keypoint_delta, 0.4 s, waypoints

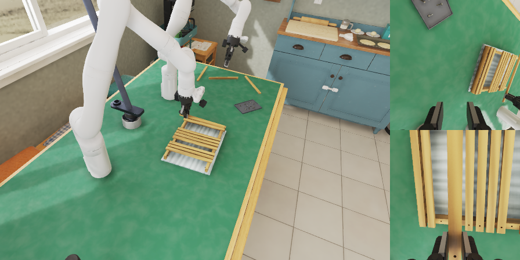R -2 736 926, 3 98 18, -34 18 -92, 15. L 217 640 1282, -23 82 -53, -2 -55 -84, 29. Camera 889, 4 67 74, 100 -5 0

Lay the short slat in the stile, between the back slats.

R509549532480509456483497464 L515506573521538541518517551
